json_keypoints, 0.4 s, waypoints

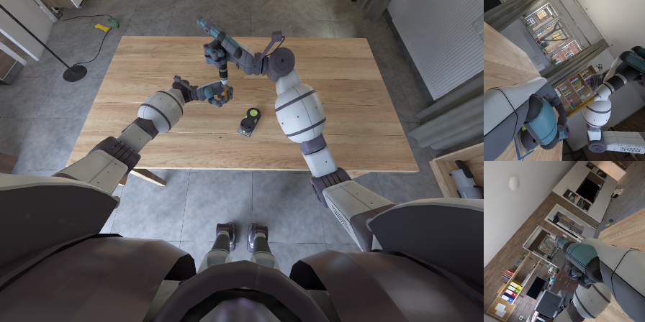R 557 156 1159, -57 82 4, 82 57 0, 0, tips 85 116 98, 32 46 78, 7 44 72. L 602 91 940, -75 -66 6, -66 75 -9, 0, tips 24 -49 133, 28 -65 135, 9 -55 83. Base. Camera 110 3 1502, 36 2 -93, 6 -100 0
{"right": {"points": [625.9, 57.2, 1154.8, 549.1, 149.8, 1159.3, 565.5, 161.3, 1159.3], "thumb": [85.3, 116.5, 98.3], "index": [31.5, 45.7, 78.1], "middle": [6.8, 43.7, 71.8]}, "left": {"points": [692.3, 169.7, 932.5, 595.4, 98.5, 938.9, 608.5, 83.5, 940.7], "thumb": [23.9, -49.4, 132.8], "index": [27.8, -65.0, 135.3], "middle": [8.9, -54.8, 82.7]}, "base": [0.0, 0.0, 0.000]}

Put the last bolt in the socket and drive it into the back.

{"right": {"points": [625.8, 57.1, 1155.5, 548.9, 149.7, 1159.4, 565.3, 161.1, 1159.5], "thumb": [83.3, 118.0, 98.8], "index": [31.5, 47.5, 75.2], "middle": [7.1, 48.1, 69.2]}, "left": {"points": [694.3, 170.0, 933.9, 597.5, 98.6, 940.5, 610.7, 83.6, 941.4], "thumb": [25.0, -51.8, 131.6], "index": [28.0, -62.9, 134.3], "middle": [8.9, -54.8, 82.6]}}
